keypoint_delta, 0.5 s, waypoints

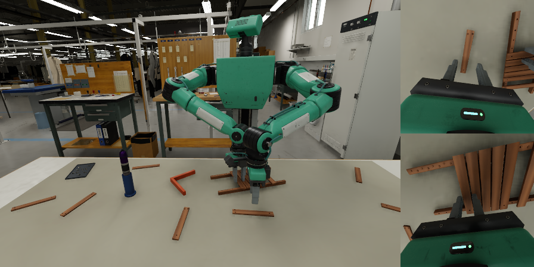R 154 480 742, 1 100 -4, 98 0 21, 24. L 172 438 570, 0 100 0, 14 0 99, 46. Base. Camera 515, -1 33 94, 100 4 0

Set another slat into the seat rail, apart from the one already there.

R501501500495500498504500500 L491511499499500487503500515 B500500500
